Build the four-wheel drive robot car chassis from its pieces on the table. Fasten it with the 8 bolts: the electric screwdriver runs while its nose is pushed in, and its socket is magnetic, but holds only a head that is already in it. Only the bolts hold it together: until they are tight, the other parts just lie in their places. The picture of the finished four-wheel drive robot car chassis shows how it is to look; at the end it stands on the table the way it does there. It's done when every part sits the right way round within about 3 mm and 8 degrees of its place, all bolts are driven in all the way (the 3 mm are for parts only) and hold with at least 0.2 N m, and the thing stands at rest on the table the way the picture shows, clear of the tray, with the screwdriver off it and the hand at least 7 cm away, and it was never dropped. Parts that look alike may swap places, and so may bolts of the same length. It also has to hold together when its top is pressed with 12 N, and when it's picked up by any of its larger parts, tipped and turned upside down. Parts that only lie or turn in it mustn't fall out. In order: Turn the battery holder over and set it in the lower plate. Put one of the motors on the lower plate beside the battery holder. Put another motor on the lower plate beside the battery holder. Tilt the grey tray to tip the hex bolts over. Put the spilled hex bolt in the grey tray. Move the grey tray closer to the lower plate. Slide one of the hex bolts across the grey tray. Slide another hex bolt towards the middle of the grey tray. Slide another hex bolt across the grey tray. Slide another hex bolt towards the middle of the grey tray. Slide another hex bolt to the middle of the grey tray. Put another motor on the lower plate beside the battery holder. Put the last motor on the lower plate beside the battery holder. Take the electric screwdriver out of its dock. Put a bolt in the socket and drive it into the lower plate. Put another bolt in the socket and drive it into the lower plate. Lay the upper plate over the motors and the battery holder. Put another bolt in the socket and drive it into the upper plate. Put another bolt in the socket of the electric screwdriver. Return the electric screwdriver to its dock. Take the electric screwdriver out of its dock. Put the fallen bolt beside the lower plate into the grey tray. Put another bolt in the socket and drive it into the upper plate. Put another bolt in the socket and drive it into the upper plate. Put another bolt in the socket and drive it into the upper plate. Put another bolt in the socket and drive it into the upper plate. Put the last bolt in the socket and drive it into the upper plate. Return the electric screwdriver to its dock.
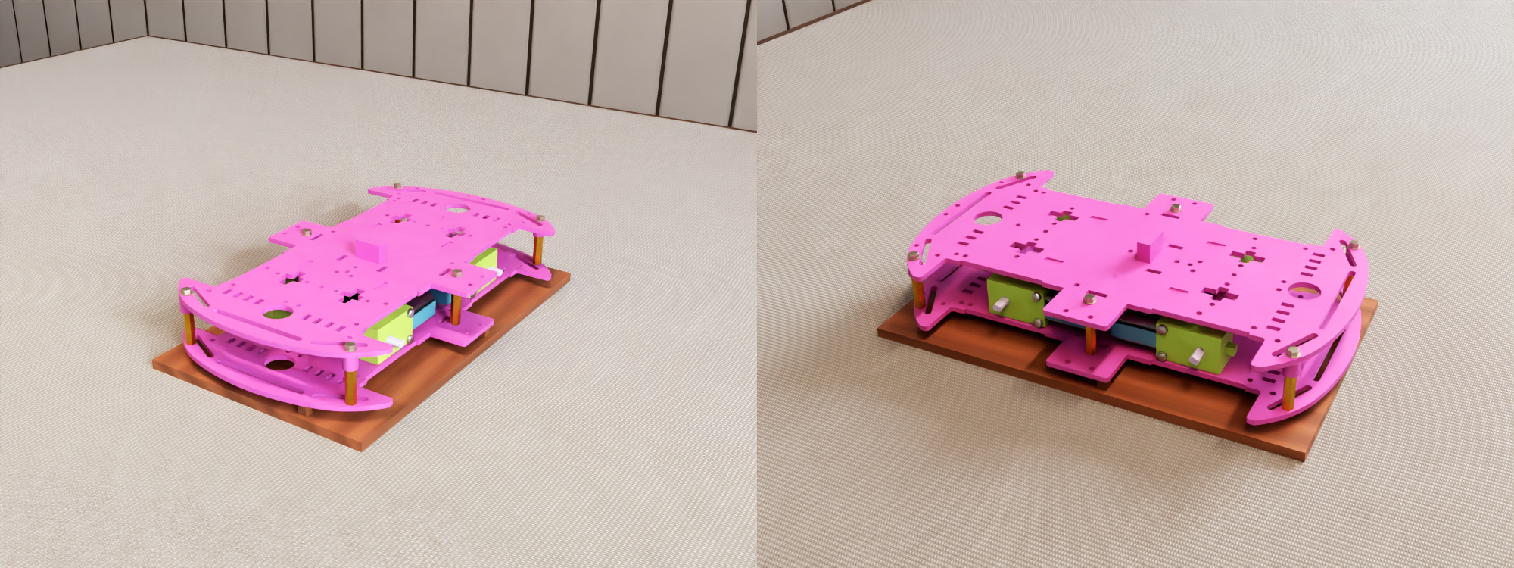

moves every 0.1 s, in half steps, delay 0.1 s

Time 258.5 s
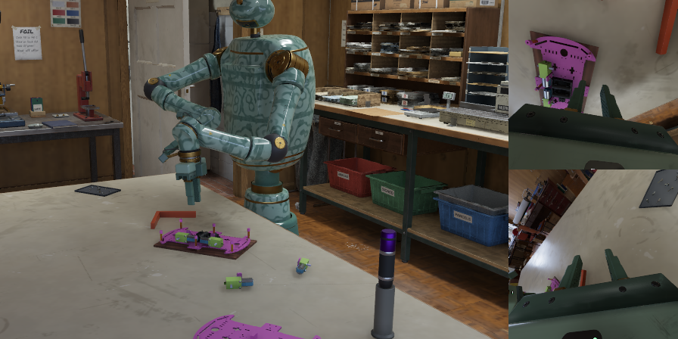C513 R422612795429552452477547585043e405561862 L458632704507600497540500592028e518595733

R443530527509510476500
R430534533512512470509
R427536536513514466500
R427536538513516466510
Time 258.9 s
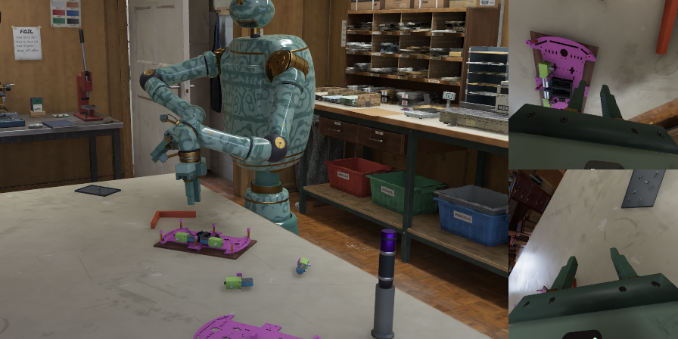C513 R407619801438570463495543590062e400553873 L458632704507600497540500592028e518595733

R429534537511514468500
R429534535511514466509
R427534536511514466500
R427536538511514466509
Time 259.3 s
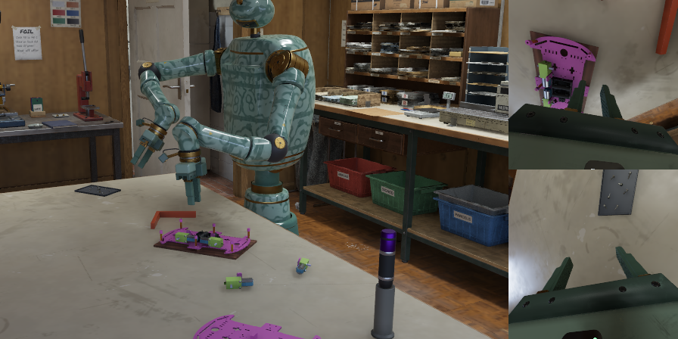C513 R390628809455586476515533593081e398548883 L458632704507600497540500592028e518595733

R429534537513516466500
R429532537513516468509
R429532535511514468500
R429534535511514468508
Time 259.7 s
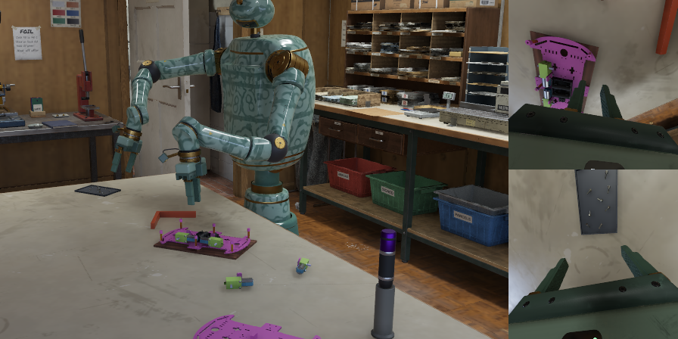C513 R372637818479597490535517592107e397548885 L458632704507600497540500592028e518595733

R430532535511514468500
R436526532512512470504
R453520525509508478500
R470514517504506487500
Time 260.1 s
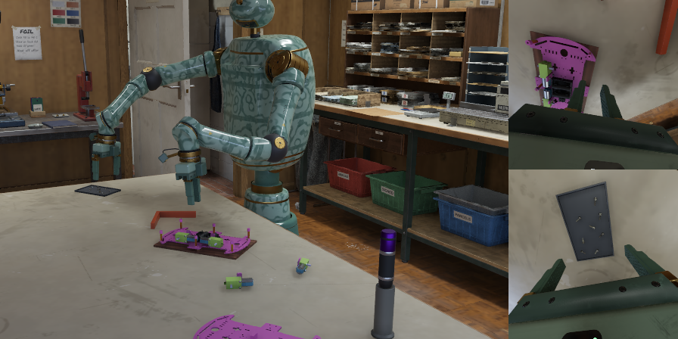C513 R360642824498600498544503590110e400555878 L458632704507600497540500592028e518595733

R485508510503504493500
hold
hold
R500498500
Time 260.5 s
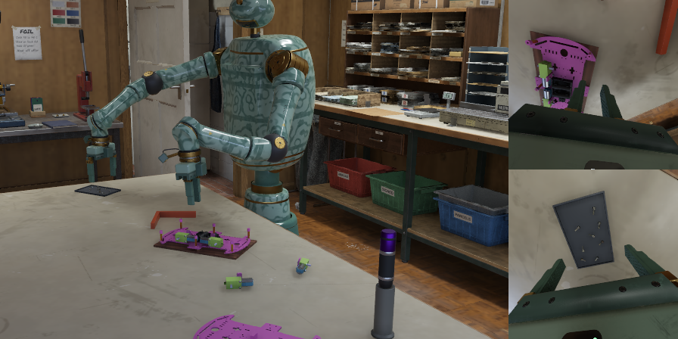C513 R358643825501600499545500589110e401557875 L458632704507600497540500592028e518595733

hold
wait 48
R502502500
R503520495
R504538489
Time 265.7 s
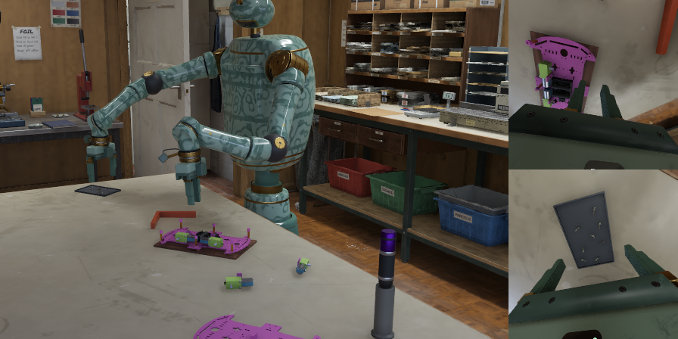C513 R358645824501600499545500589110e401559874 L458632704507600497540500592028e518595733

R504544489500500502500
R503542495
R502532500
R502522502
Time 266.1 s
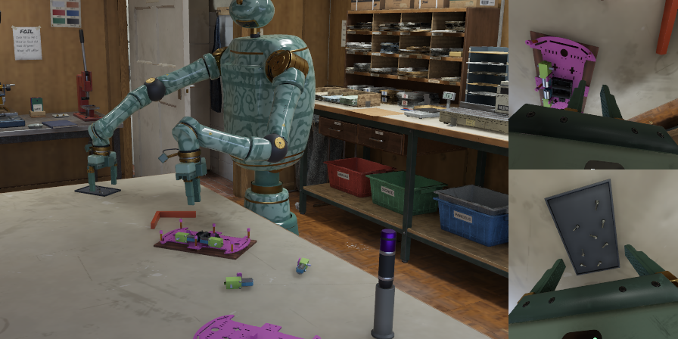C513 R359653823500600500545500589110e405565868 L458632704507600497540500592028e518595733

R500510502
R500502500
hold
R502500500500500500460
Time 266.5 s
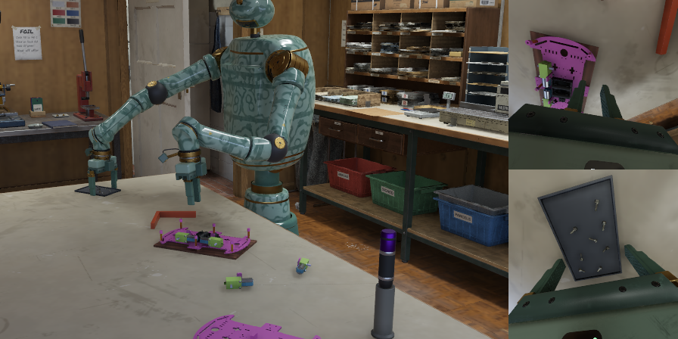C513 R359656823500600500545500589110e406566867 L458632704507600497540500592028e518595733

R502500500500500500460
R500498500500500500460
R500498502500500500490
R500496502500500500490
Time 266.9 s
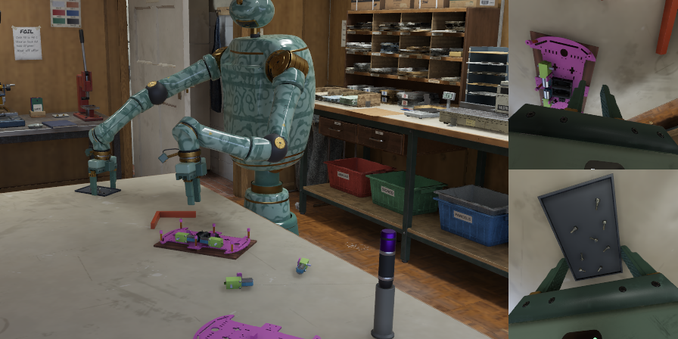C513 R359656823500600500545500589096e406566867 L458632704507600497540500592028e518595733

R500484502500500500490
R500468502
R500446500e479458521
R500436498
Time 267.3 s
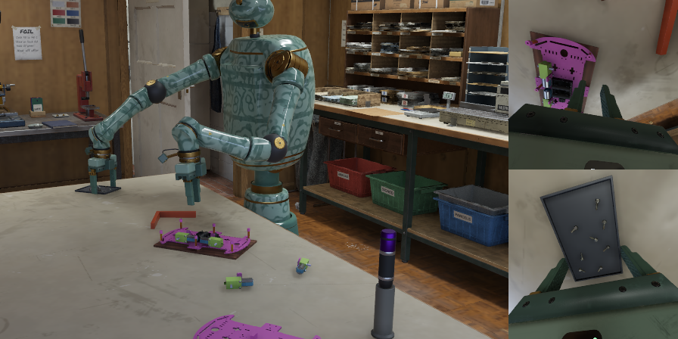C513 R359652823501600500545500589096e403562871 L458632704507600497540500592028e518595733

R500434500
R500444500
R500466500
hold
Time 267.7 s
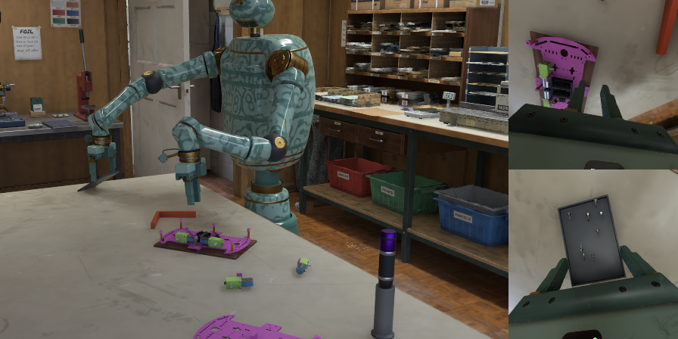C513 R359640823501600499545500589096e400555875 L458632704507600497540500592028e518595733

R500492498
hold
hold
hold
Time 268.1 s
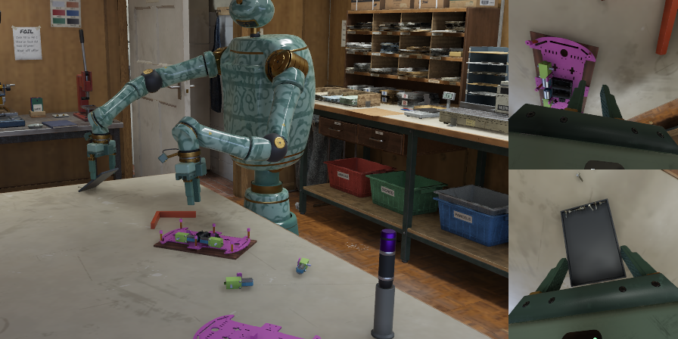C513 R359640823501600500545500589096e400555875 L458632704507600497540500592028e518595733

hold
hold
hold
hold
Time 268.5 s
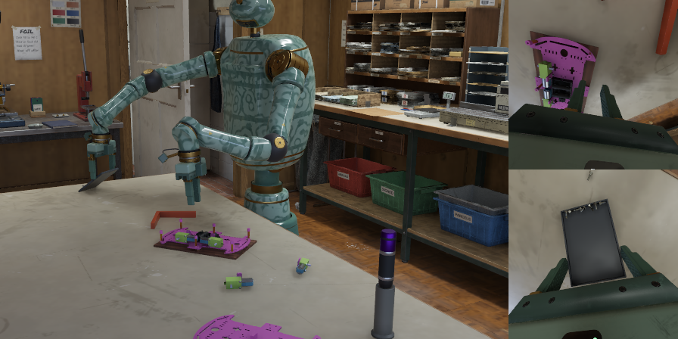C513 R359640823501600500545500589096e400555875 L458632704507600497540500592028e518595733

hold
hold
hold
hold
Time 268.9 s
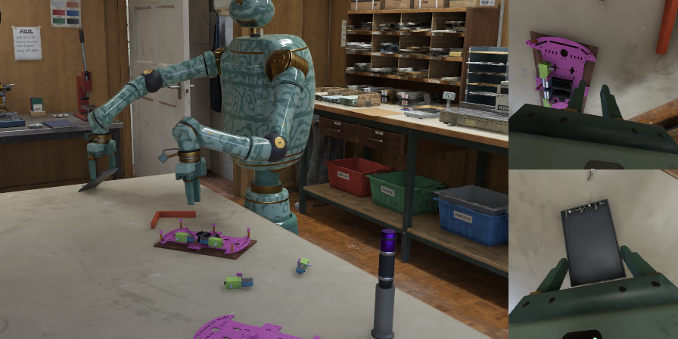C513 R359640823501600500545500589096e400555875 L458632704507600497540500592028e518595733

hold
hold
hold
hold
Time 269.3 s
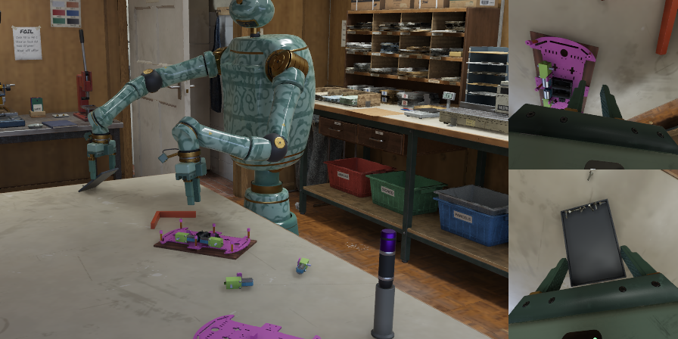C513 R359640823501600500545500589096e400555875 L458632704507600497540500592028e518595733

hold
hold
hold
hold
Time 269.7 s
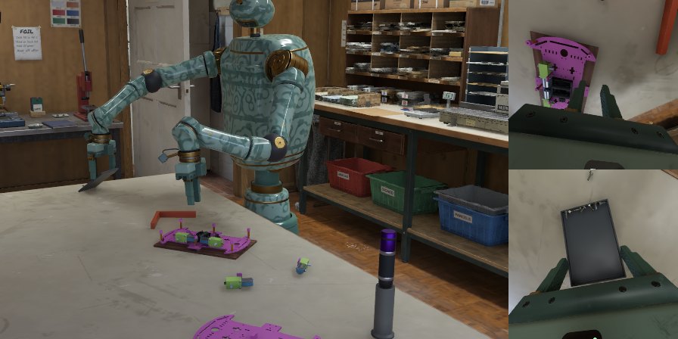C513 R359640823501600500545500589096e400555875 L458632704507600497540500592028e518595733

hold
hold
hold
hold
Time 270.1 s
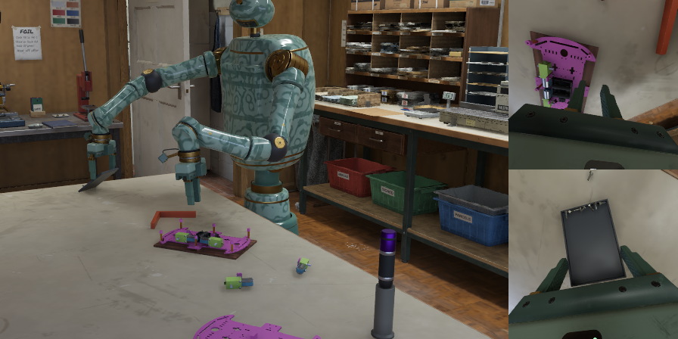C513 R359640823501600500545500589096e400555875 L458632704507600497540500592028e518595733

hold
hold
hold
hold
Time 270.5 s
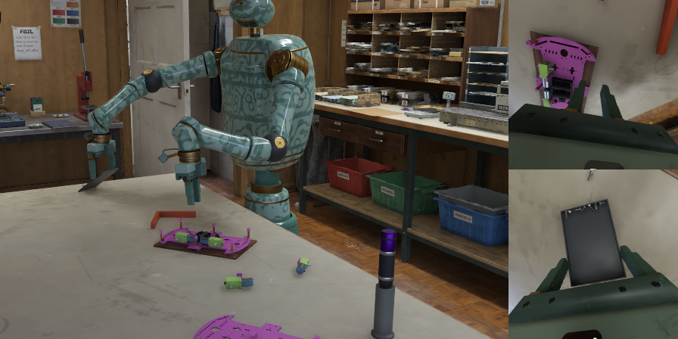C513 R359640823501600500545500589096e400555875 L458632704507600497540500592028e518595733

hold
hold
hold
hold
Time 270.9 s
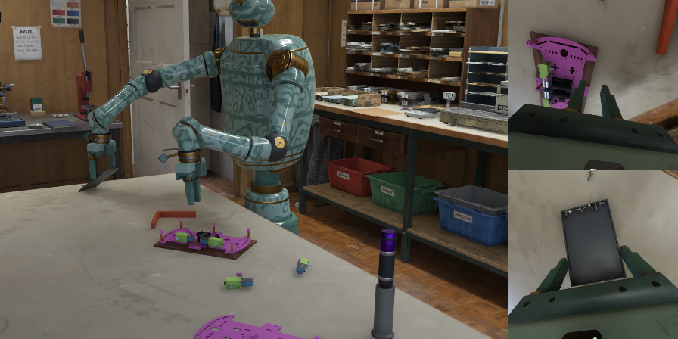C513 R359640823501600500545500589096e400555875 L458632704507600497540500592028e518595733

hold
hold
hold
hold
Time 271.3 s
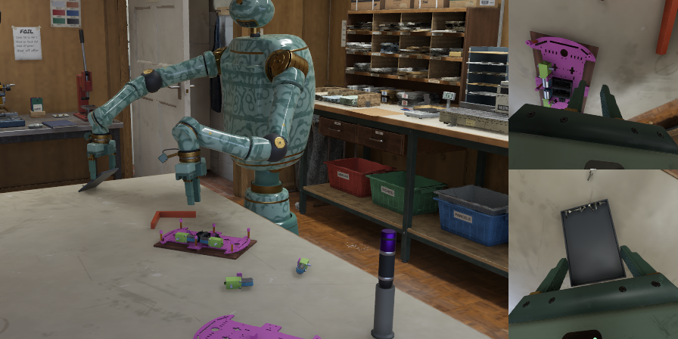C513 R359640823501600500545500589096e400555875 L458632704507600497540500592028e518595733

hold
hold
hold
hold
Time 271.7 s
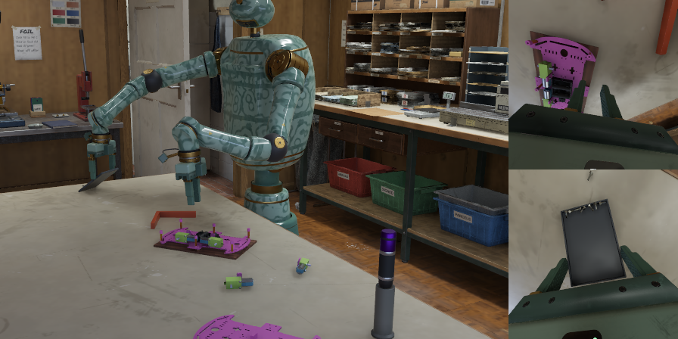C513 R359640823501600500545500589096e400555875 L458632704507600497540500592028e518595733

hold
hold
hold
hold
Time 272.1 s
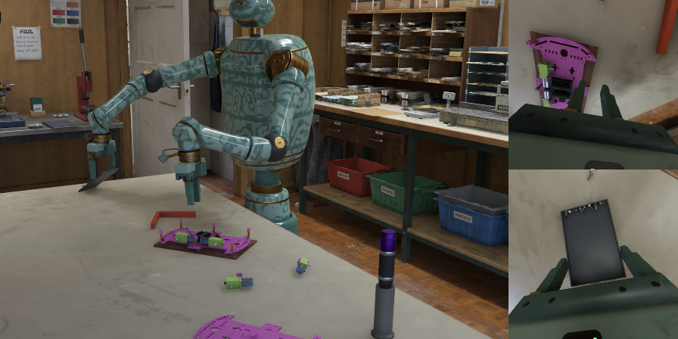C513 R359640823501600500545500589096e400555875 L458632704507600497540500592028e518595733

hold
hold
hold
hold
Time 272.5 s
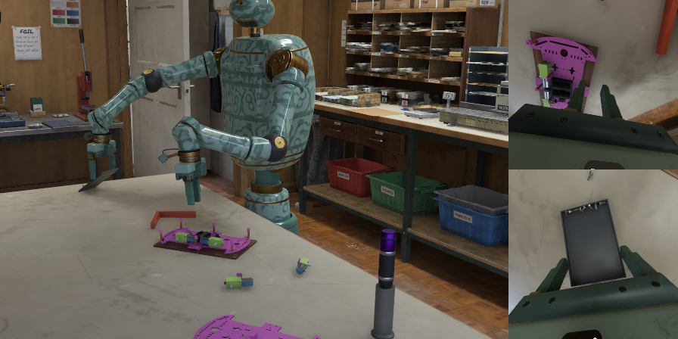C513 R359640823500600500545500589096e400555875 L458632704507600497540500592028e518595733

hold
hold
hold
hold
hold
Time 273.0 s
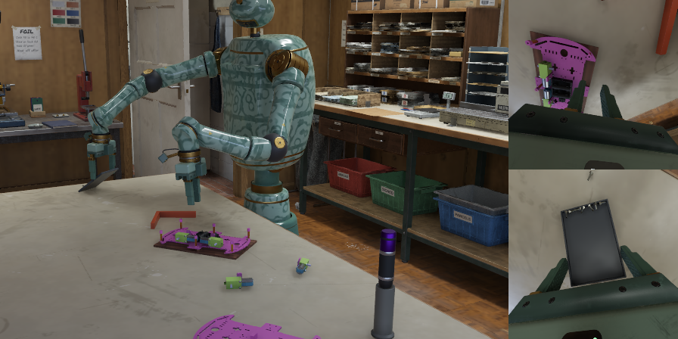C513 R359640823500600500545500589096e400555875 L458632704507600497540500592028e518595733

hold
hold
hold
hold
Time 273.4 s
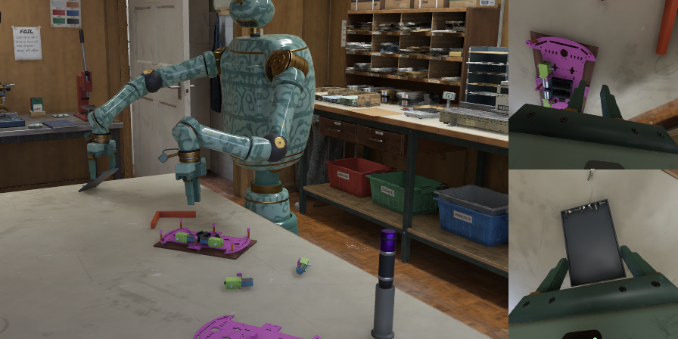C513 R359640823500600500545500589096e400555875 L458632704507600497540500592028e518595733

hold
hold
hold
hold
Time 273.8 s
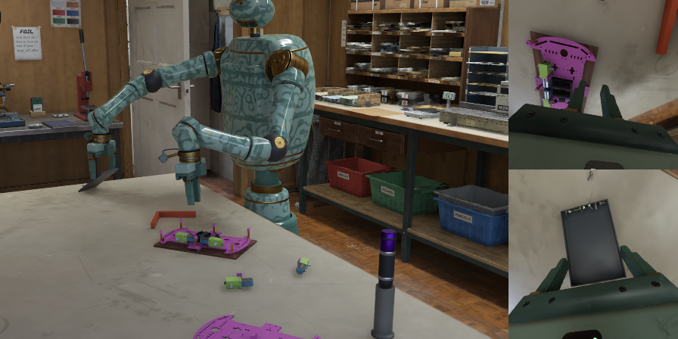C513 R359640823500600500545500589096e400555875 L458632704507600497540500592028e518595733

hold
hold
hold
hold
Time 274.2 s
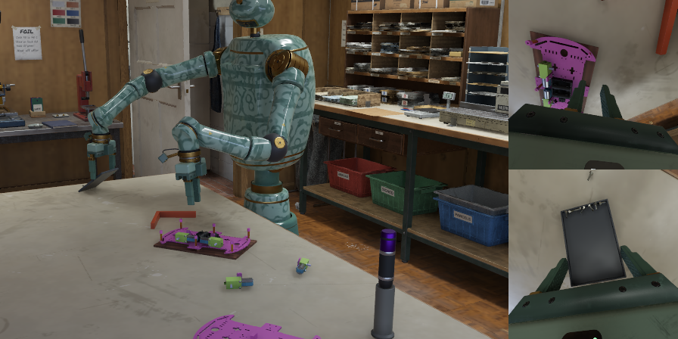C513 R359640823500600500545500589096e400555875 L458632704507600497540500592028e518595733

hold
hold
hold
hold
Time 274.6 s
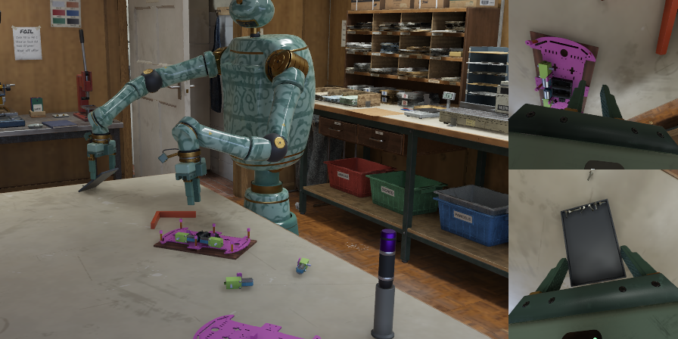C513 R359640823500600500545500589096e400555875 L458632704507600497540500592028e518595733

hold
hold
hold
hold
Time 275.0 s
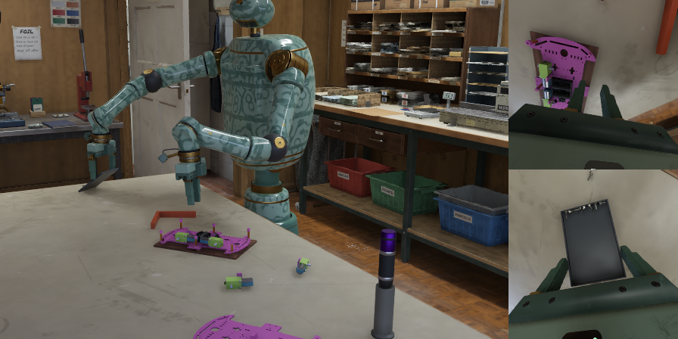C513 R359640823500600500545500589096e400555875 L458632704507600497540500592028e518595733

hold
hold
hold
hold
hold
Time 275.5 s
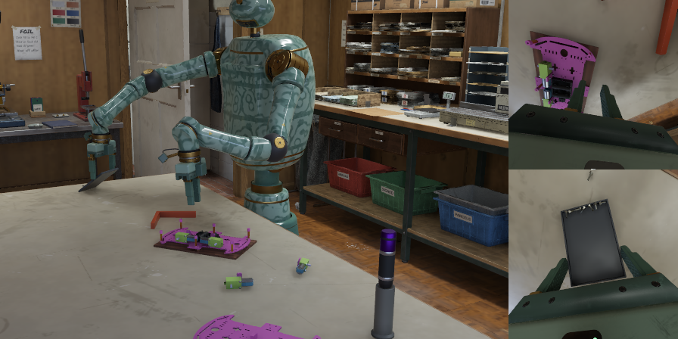C513 R359640823500600500545500589096e400555875 L458632704507600497540500592028e518595733

hold
hold
hold
hold
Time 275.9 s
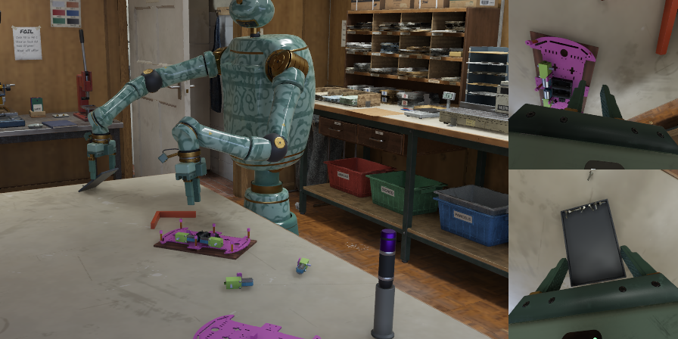C513 R359640823500600500545500589096e400555875 L458632704507600497540500592028e518595733

hold
hold
hold
hold
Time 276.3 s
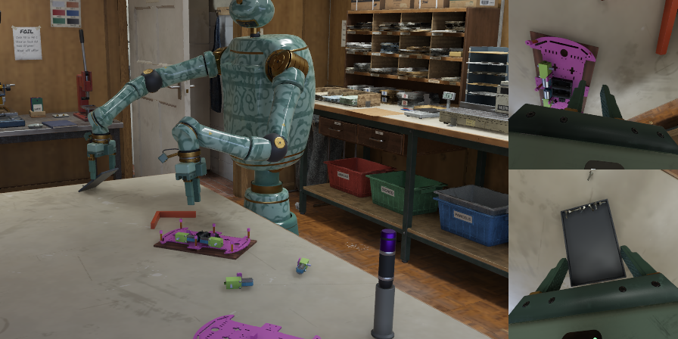C513 R359640823500600500545500589096e400555875 L458632704507600497540500592028e518595733

hold
hold
hold
hold
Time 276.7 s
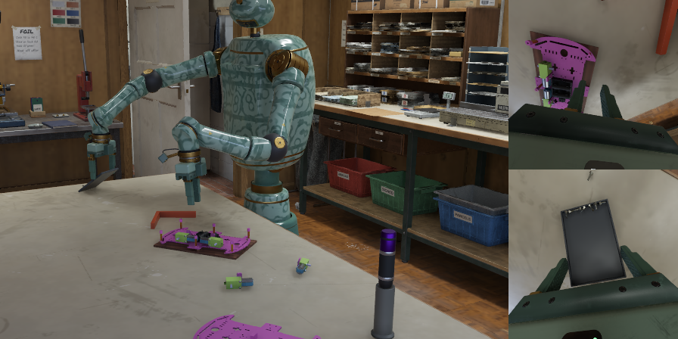C513 R359640823500600500545500589096e400555875 L458632704507600497540500592028e518595733

hold
hold
hold
hold
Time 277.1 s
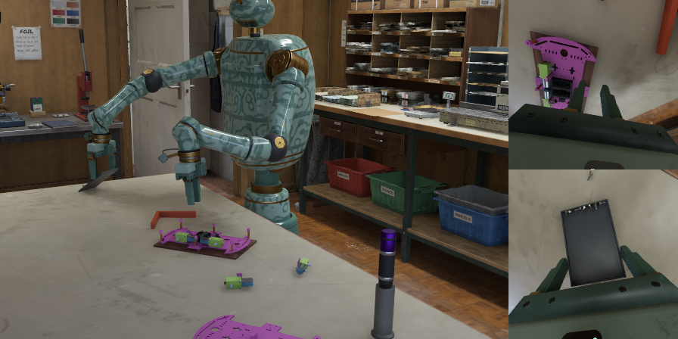C513 R359640823500600500545500589096e400555875 L458632704507600497540500592028e518595733

hold
hold
hold
hold
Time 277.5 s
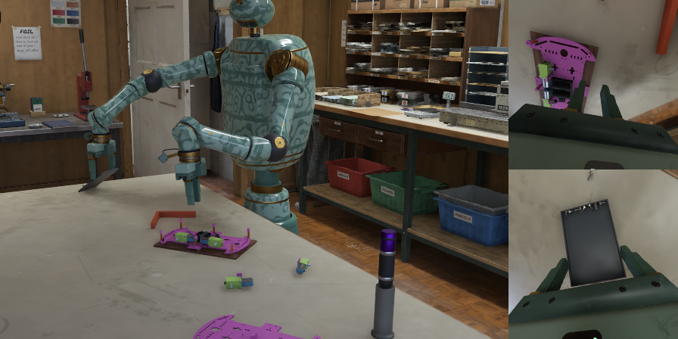C513 R359640823500600500545500589096e400555875 L458632704507600497540500592028e518595733

hold
hold
hold
hold
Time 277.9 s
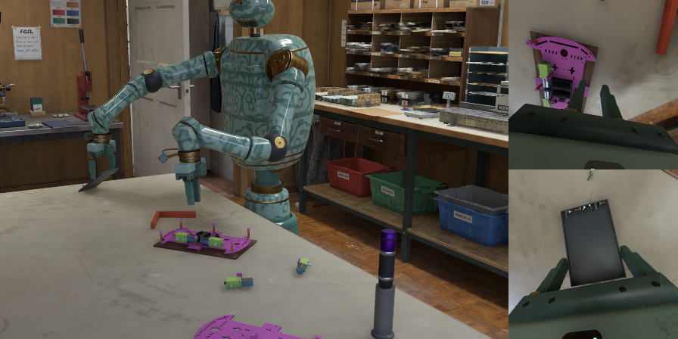C513 R359640823500600500545500589096e400555875 L458632704507600497540500592028e518595733

hold
hold
hold
hold
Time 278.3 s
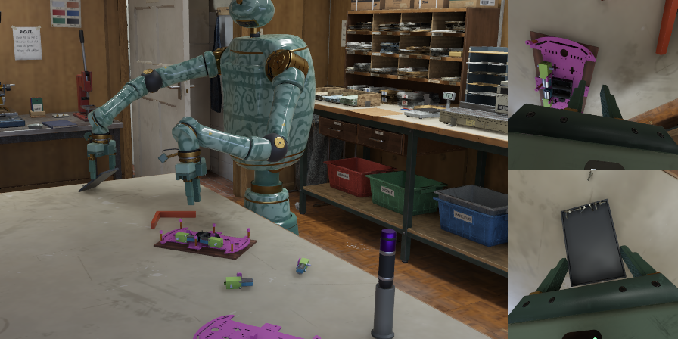C513 R359640823500600500545500589096e400555875 L458632704507600497540500592028e518595733

hold
hold
hold
hold
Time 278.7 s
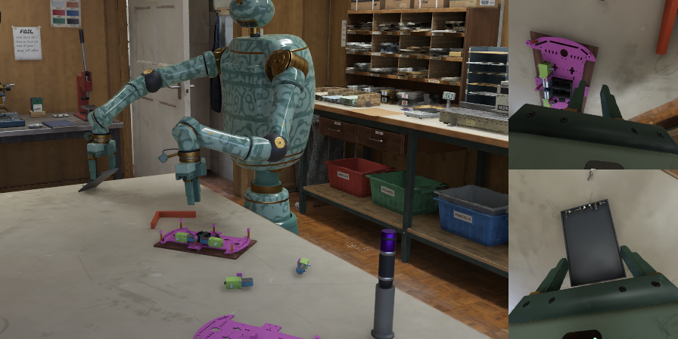C513 R359640823500600500545500589096e400555875 L458632704507600497540500592028e518595733

hold
R504500497
R509508495
R513514492
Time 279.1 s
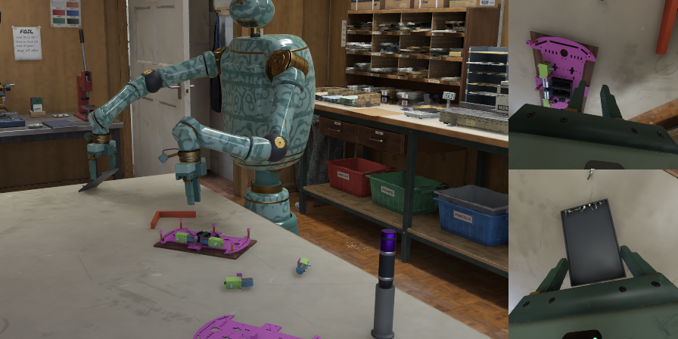C513 R360641823500600500545500589096e400556874 L458632704507600497540500592028e518595733

R513516494
R511516494
R510518497
R508520497
